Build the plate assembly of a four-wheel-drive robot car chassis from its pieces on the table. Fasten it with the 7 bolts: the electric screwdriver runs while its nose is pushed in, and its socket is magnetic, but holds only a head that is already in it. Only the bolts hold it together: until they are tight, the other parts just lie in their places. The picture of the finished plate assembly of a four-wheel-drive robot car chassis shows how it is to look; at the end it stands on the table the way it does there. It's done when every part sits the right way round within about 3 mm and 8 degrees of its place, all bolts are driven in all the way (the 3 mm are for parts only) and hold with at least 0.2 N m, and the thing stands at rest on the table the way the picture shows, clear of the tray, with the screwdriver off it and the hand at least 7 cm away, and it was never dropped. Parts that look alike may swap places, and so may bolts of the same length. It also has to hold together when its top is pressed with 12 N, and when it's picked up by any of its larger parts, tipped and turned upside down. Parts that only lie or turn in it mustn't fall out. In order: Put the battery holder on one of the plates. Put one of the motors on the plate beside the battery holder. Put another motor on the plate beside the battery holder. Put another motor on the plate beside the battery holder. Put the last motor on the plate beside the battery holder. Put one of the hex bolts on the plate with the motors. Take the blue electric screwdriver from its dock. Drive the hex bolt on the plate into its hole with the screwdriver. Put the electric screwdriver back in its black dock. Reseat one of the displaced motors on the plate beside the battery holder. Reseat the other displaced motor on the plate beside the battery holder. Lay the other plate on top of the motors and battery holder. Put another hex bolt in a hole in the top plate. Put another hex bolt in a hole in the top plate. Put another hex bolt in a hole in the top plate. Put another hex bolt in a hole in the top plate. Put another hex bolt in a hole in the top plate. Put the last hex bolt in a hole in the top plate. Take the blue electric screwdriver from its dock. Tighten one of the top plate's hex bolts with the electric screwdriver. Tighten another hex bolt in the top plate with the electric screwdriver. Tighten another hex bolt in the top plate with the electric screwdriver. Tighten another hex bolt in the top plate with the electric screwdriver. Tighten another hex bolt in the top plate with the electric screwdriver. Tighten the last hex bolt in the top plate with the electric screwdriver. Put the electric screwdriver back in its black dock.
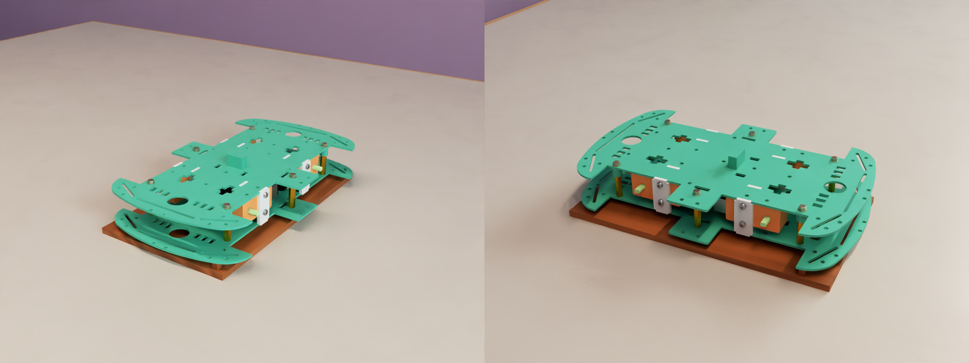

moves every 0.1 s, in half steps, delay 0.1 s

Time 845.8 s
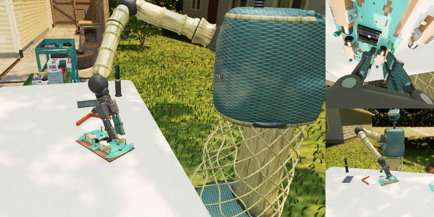C524 R451638489535589471563500577032e453507593

hold
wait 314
R500498500
R499494501
R499486504
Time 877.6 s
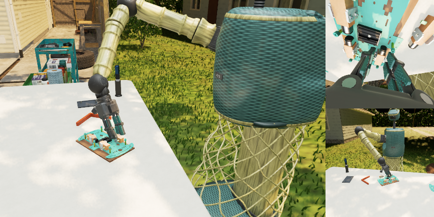C524 R451637489535589471563500577032e453507594

R496472507
R494458513500500503514
R492446517505500507500
R494444524509500511500e526436504
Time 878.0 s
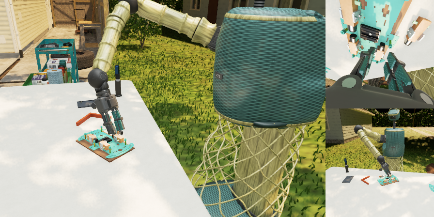C524 R449629492533590472563501577047e456500597

R496454534515498516500
R495470544519498523500
R494486551522498526500
R495498553522498526500
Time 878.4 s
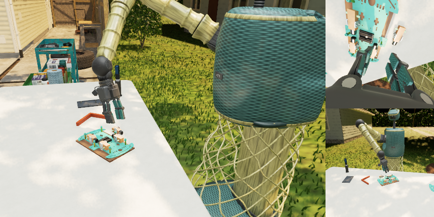C524 R448622501519597484563501578046e464482592

R495508553521498525500
R494516548519498523500e536442428
R496522537516498518500
R498526523510500512500
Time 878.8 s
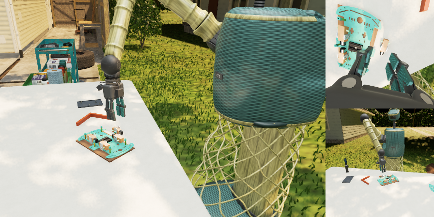C524 R447625511503600497562500579046e471470579

R499526513506500508500
R500522506
R501512501
hold
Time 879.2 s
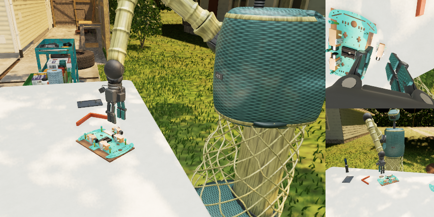C524 R447629512500600499562500579046e472470572

hold
hold
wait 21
R501504499
R501510499
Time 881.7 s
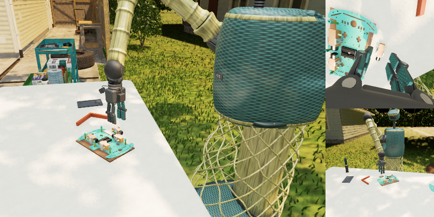C524 R447629512500600499562500579046e472470571

R499522499
R497532497
R499540499
R501540499501500499500
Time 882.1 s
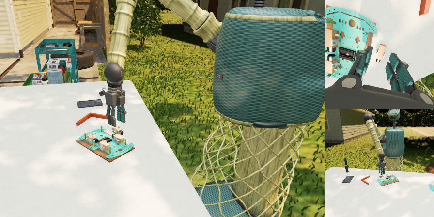C524 R447635512500600500562500579046e469474567

R503532500
R501520501
R500510503
hold
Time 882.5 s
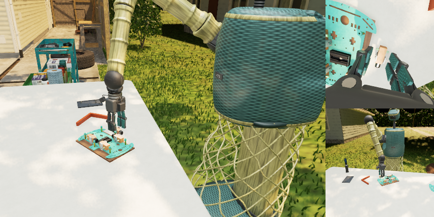C524 R447641512501600500562499579046e467477565

R500502500
hold
hold
hold
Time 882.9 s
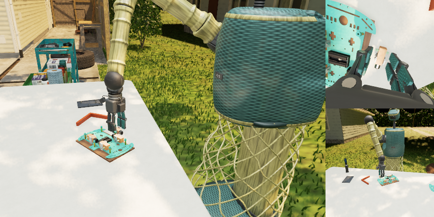C524 R447641512501600500562500579046e467477565

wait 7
R501498501
R504498501500500500468
hold
hold
hold
